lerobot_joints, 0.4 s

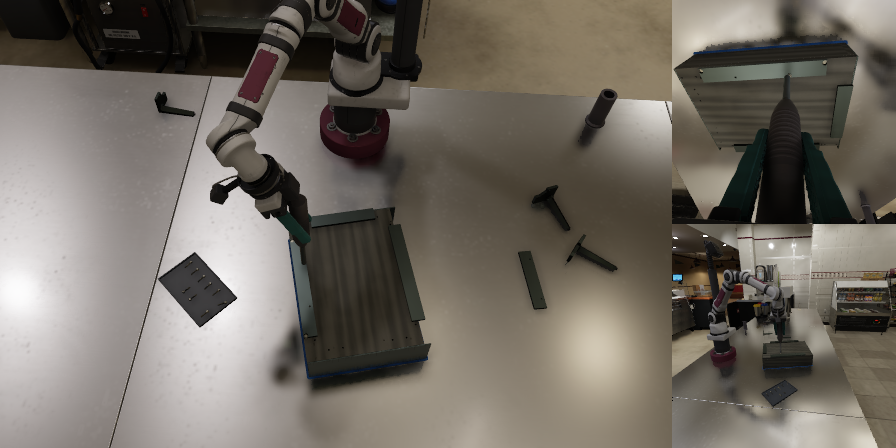R joints 21 33 79 -6 93 -150, 425 -68 222, -2 40 -92, -100 -7 -1, 32. Camera 981 36 1108, -54 -5 -84, -8 100 0
{"j1.pos": 21.0, "j2.pos": 33.3, "j3.pos": 79.3, "j4.pos": -5.9, "j5.pos": 93.2, "j6.pos": -149.6, "grip.pos": 40}

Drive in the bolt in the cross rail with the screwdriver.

{"j1.pos": 20.9, "j2.pos": 33.6, "j3.pos": 78.0, "j4.pos": -7.0, "j5.pos": 95.5, "j6.pos": -149.8, "grip.pos": 1}
